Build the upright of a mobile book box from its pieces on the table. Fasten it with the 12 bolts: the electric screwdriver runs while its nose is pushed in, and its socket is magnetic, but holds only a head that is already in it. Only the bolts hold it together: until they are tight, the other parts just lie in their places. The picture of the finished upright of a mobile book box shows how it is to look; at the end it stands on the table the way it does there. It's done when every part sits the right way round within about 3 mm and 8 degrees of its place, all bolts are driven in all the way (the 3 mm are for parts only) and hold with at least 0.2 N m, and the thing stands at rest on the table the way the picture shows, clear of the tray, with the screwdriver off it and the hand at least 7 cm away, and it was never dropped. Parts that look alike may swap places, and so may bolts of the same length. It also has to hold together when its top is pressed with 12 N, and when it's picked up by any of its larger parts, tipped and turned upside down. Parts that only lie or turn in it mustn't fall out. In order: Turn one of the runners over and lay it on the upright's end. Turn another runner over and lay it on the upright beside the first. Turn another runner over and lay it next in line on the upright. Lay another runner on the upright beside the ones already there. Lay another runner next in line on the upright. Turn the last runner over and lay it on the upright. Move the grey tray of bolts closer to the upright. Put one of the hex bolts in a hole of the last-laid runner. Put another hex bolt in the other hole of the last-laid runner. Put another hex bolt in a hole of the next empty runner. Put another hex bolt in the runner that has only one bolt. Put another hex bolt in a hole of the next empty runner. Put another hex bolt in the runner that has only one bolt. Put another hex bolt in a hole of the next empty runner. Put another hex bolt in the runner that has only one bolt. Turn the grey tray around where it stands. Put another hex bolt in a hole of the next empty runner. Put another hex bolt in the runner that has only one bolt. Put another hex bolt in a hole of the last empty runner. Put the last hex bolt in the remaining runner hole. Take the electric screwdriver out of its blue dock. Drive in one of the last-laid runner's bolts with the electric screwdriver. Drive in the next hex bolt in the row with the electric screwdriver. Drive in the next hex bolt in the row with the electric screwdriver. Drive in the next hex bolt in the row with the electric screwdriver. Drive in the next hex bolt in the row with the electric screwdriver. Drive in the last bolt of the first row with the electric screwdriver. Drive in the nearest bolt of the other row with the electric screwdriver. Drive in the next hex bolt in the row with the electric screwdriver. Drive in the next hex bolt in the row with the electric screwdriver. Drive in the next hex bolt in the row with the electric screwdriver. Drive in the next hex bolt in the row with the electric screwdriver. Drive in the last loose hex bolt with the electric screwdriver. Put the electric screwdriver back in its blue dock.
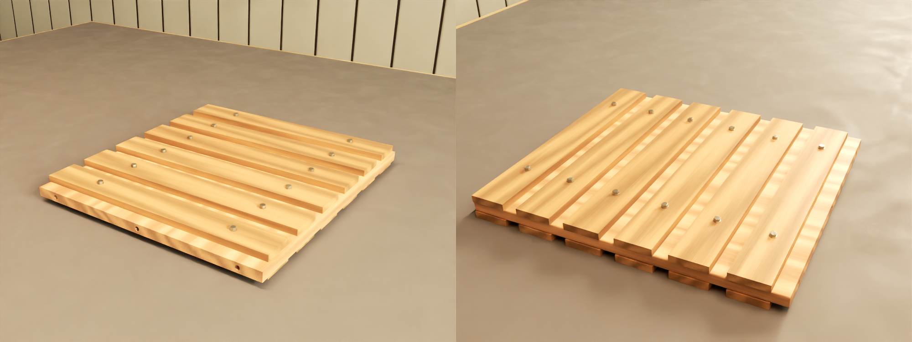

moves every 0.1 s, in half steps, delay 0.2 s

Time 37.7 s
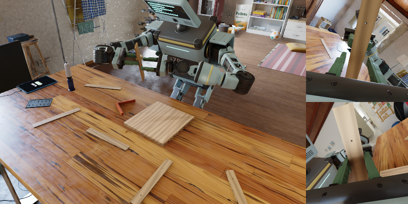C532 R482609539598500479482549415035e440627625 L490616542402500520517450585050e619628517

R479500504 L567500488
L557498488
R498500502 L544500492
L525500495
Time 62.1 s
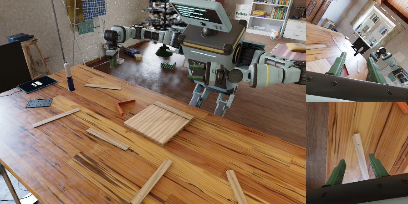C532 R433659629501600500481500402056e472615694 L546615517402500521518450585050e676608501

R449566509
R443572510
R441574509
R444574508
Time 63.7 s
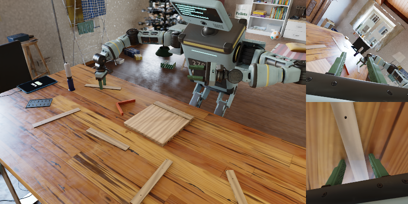C532 R410700632500600500481500402056e465620680 L546615517402500521518450585050e676607501

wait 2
R500500500500500500460
R500500500500500500460
R500500500500500500460
R500500500500500500460
hold
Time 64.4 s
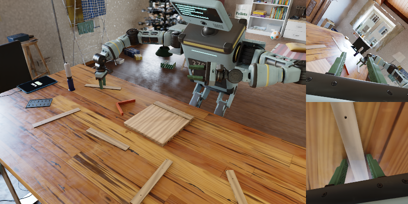C532 R410700632500600500481500402036e465620680 L546615517402500521518450585050e676607501

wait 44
L500500500500500500505
R500482500 L498500502506500499500
R500458498 L497498506513500496500
R506430491 L496498511521500496500
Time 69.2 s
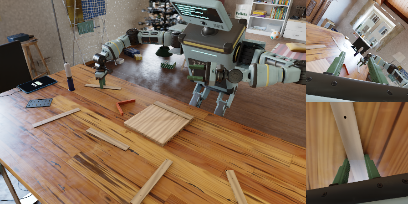C532 R410699632500600500481500402035e465620680 L546615517402500521518448584055e676608501

R515414483 L493498513530500493500e493544495
R525422476499496494500e501482504 L491498515532500494500e489566494
R530444473499490486500 L491498515532500494500e487574495
R538460460496486479500 L492496511534500494500
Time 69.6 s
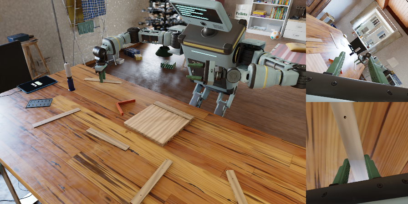C532 R413683629501600499482500402035e466617683 L544615520402501521515432572055e674616499

R552468453493482472500 L492500513536500493500
R560460442489480470500 L491494515534500494500
R567458437489480470500 L491498515536498493500
R570458432487480469500 L491496515536498493500
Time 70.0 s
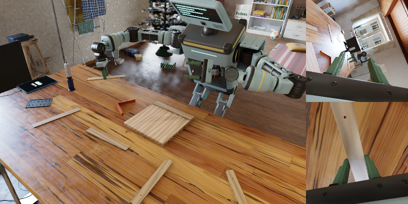C532 R423674619520598496494497400035e465614678 L542614523402500521511415552055e671627499

R572456430487480469500 L492496513536500493500
R570456432485482471500 L492496513534500494500
R570456432483482470500e493490462 L492496513534500494500
R570456432483482470500 L491498515536500493500
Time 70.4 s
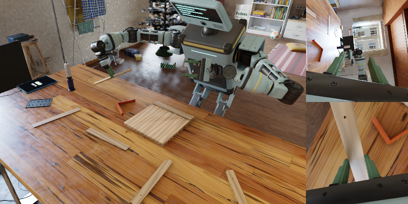C532 R439664604542590491507487401035e463614670 L540614526402500520506404528055e667635499

R568456429483482470500 L489498514536500493500
R570458432481484470500 L490502512536500493500
R567454433479486472500 L490498510534500494500
R568452431479486472500e498498459 L490498510534500492500
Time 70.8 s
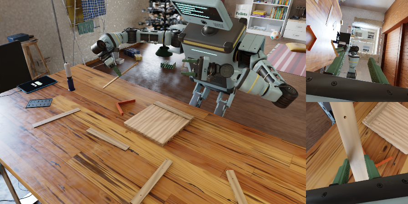C532 R456654587565575486516469406035e461613661 L538613529402500520500400498055e662640500

R568450429479486472500 L490498510534500492500
R568450431479486472500 L490498508536500493500
R568450431477488471500 L490498510536500494500
R567450433475490473500 L490498510534500492500
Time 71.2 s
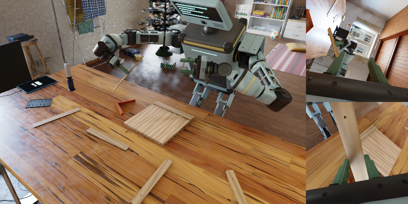C532 R471643572580557484517451414035e461613651 L536613531402500521494404471055e657646501

R567450433475490473500e502508458 L490498510536500493500
R566452431475492473500 L472498517527500495500e450528507
R564450431475494473500 L443496532513500498500
R564444431473494472500 L430490536
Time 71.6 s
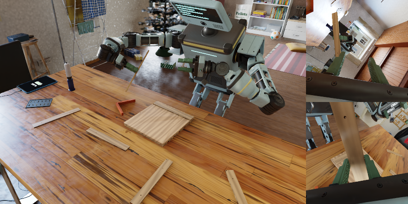C532 R483634560590539481513436424035e462615642 L532613534402500521490413452055e649653502

R563456435475494471500 L439504523
R565450435475496473500 L462498509
R565452437474498475500 L485500503
R555458445478500478500
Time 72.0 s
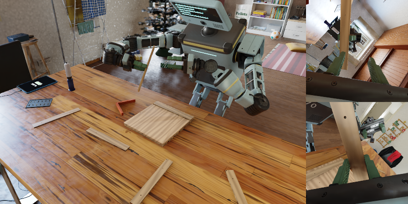C532 R497622545597516480501421439035e464619630 L520612539402500521490414451055e633655505

R539468456483500481500
R523480474490500488500
R510492490
hold
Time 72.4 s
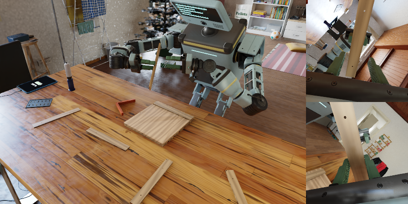C532 R507615535598500480490414450035e467623622 L519612539402500521490413451055e633655505

hold
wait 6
R500500500498500500500
hold
hold
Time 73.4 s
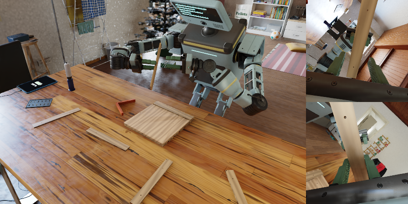C532 R507615535598500479490414450035e468623622 L520612539402500521490413451055e633655505

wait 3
L487500504
L466498506
L455496510502498498500
L455498510e455496510
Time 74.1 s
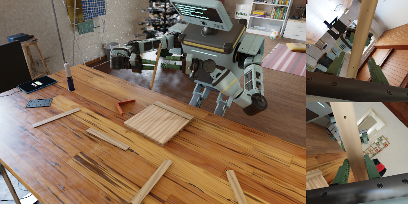C532 R507615535598500479490414451035e468623622 L518612540402500521490413451055e630655506

L464500507
L475500503
L483498503
L489500502
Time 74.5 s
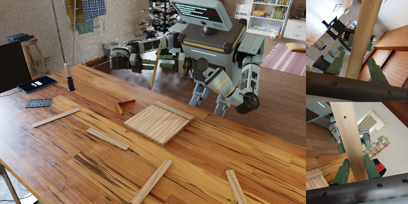C532 R507615535598500479490414451035e468623622 L509611541402500520490414450055e622655507

hold
hold
L500500500
hold
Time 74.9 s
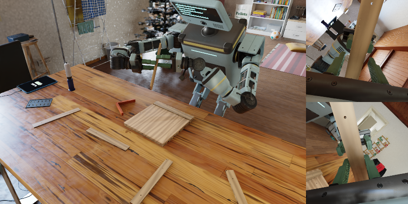C532 R507615535598500479490414451035e468623622 L507611542402500520490414450055e620654508

hold
L500500500500500500460
L500500500500500500460
L500500500500500500460
L500500500500500500464
hold
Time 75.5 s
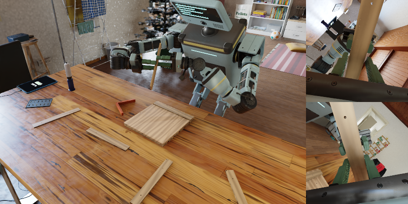C532 R507615535598500479489414451035e468623622 L507611542402500520490414450036e620654508

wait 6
R500500500500500500515
hold
hold
hold
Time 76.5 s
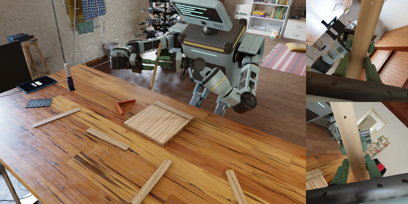C532 R507615535598500479489414451051e468623622 L507611542402500520490414450035e620655508

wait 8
R485500503 L511500498
R462500507 L525500495
R437500512e500488498 L534500492
R419498517 L532500492
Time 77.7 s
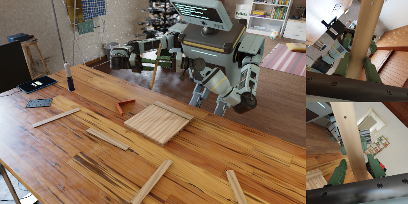C532 R504615536598500479489414451050e468623622 L508611541402500520490414450035e623655507

R421498520 L523500496
R436500516
R460500509
hold
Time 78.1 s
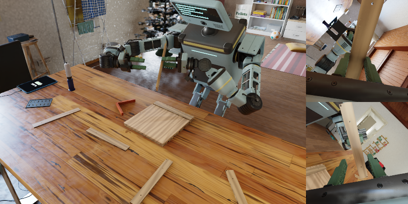C532 R488615539598500479489414451050e468621619 L514611540402500520490414450035e627655506

hold
hold
hold
hold
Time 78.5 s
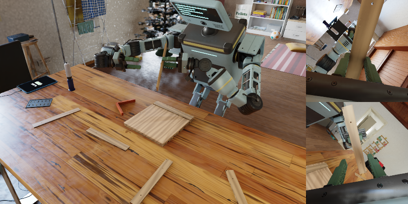C532 R485615540598500479489414451050e469621618 L514611540402500520490414450035e627655506

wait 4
L500502500
L500514500501500492500
L498528502503500482500
L497540504503498472500
L495548505504498466500
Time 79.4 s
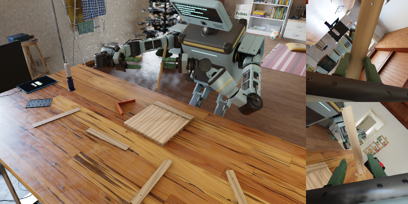C532 R485615540598500479489414451050e469621618 L514614540402506520484415449035e627654506

L495552507505498464500
L497554507505498462500
L499554506505496462500
L499554506503494464500
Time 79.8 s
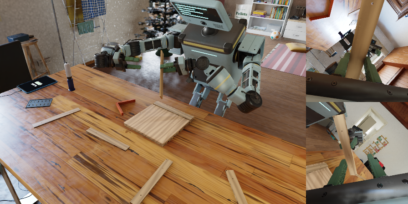C532 R485615540598500479489414451050e469621618 L513627542408534519461426445035e624650504

L499554506503494464500e474472497
L499554508503494462500
L499552506503492464500
L499552506503492464500
